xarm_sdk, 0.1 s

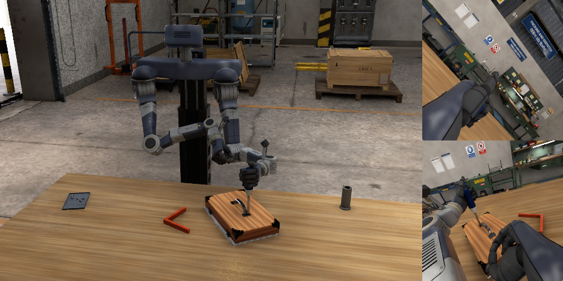R 370 287 166, 27 74 -62, 95 -31 5, 0, tips 18 39 105, 20 50 107, 7 45 62, -10 43 56, -22 42 51. L 643 332 248, 50 -86 7, -85 -51 -13, 0, tips 64 -96 79, 21 -41 77, 5 -38 76, -11 -36 75, -29 -47 76. Base. Camera 2122 531 946, -92 -18 -35, -19 98 -1
right.set_servo_cartesian([370.0, 287.4, 166.5, 175.8, -51.8, 75.4])
right.set_gripper_position(0)
right.move_thumb(17.5, 39.5, 105.5)
right.move_index(19.7, 49.8, 106.6)
right.move_middle(6.6, 45.0, 62.4)
right.move_ring(-9.8, 42.8, 55.6)
right.move_little(-21.7, 41.5, 51.0)
left.set_servo_cartesian([643.2, 331.5, 248.2, -60.4, -81.5, -179.0])
left.set_gripper_position(0)
left.move_thumb(64.5, -95.6, 79.4)
left.move_index(21.4, -40.9, 77.0)
left.move_middle(5.0, -38.0, 75.8)
left.move_ring(-11.0, -36.3, 74.7)
left.move_little(-28.8, -46.8, 76.2)
base.move(0.0, 0.0, 0.0)

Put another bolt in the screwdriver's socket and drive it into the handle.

right.set_servo_cartesian([370.4, 287.7, 166.4, 175.8, -51.8, 75.4])
right.move_thumb(18.4, 43.3, 103.5)
right.move_index(20.1, 47.6, 105.3)
right.move_middle(6.5, 45.1, 62.8)
right.move_ring(-9.9, 43.0, 55.3)
right.move_little(-21.3, 41.5, 51.0)
left.set_servo_cartesian([642.9, 332.4, 244.1, -58.8, -81.6, -180.6])
left.move_thumb(64.3, -95.8, 79.4)
left.move_index(21.5, -41.8, 71.6)
left.move_middle(5.0, -40.2, 69.7)
left.move_ring(-11.9, -38.5, 69.3)
left.move_little(-29.1, -47.1, 75.1)
